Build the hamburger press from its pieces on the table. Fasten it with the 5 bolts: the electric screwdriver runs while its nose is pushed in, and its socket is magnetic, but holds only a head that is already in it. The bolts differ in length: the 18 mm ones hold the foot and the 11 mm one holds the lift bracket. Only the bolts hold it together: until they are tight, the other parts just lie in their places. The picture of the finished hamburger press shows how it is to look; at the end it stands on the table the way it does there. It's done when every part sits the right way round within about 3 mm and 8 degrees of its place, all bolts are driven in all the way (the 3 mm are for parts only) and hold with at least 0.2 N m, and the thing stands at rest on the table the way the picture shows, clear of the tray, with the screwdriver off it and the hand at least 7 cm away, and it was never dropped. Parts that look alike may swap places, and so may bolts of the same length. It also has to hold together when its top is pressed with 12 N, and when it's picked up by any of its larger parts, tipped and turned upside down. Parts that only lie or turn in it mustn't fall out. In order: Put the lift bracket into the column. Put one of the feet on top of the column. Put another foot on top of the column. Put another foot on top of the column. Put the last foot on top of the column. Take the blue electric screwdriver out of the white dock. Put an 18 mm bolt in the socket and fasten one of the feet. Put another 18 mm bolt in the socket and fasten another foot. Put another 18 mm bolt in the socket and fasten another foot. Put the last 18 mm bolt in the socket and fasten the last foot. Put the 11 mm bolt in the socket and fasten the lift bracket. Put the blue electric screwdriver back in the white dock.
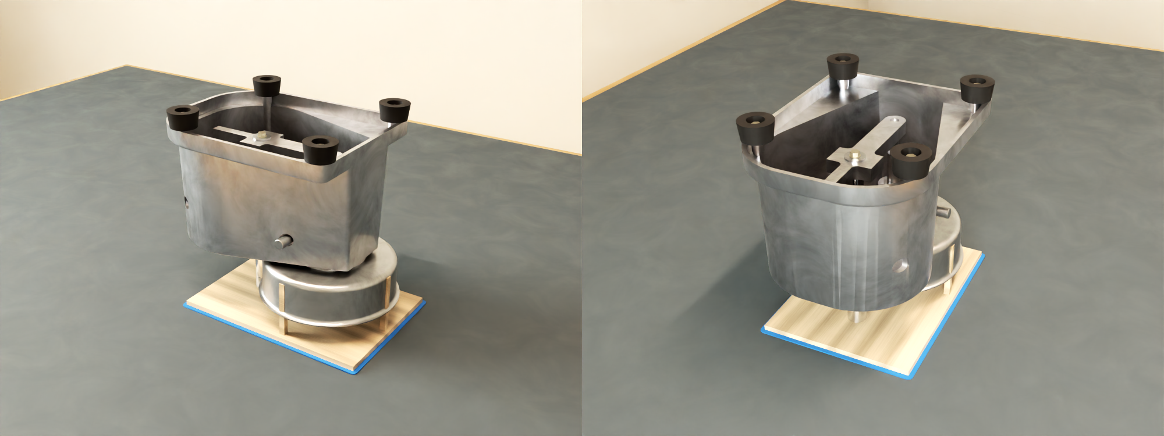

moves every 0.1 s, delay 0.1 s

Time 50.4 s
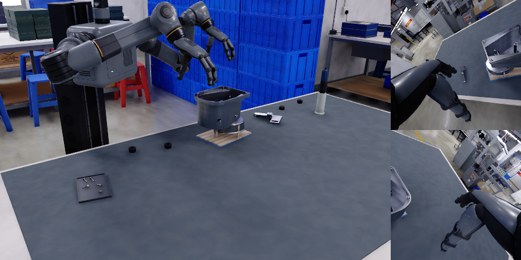C523 R497577541499600499593501463096t517487622i529606624m506607625r482607621e395563520 L524585661500600501409499540096t517513622i529394623m506393625r482393621e478606726

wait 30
R500496500 L500496500
R500489500e500489500 L500489500e500489500
R500481500e499480500 L500481500e498480501
R499475500e499474500 L499476500e498475501
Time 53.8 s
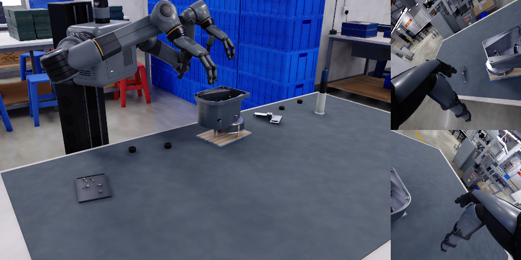C523 R498573541499600499593501463096t517487622i529606624m506607625r482607621e395559520 L525582661500600501409499540096t517513622i529394623m506393625r482393621e479601726

R499474501e499473500 L499474500e498473500
R500473500e500472500 L500473500e498472500
R500475500e500475500 L500475500e497474500
R500481500e500481500 L500481500e495480499
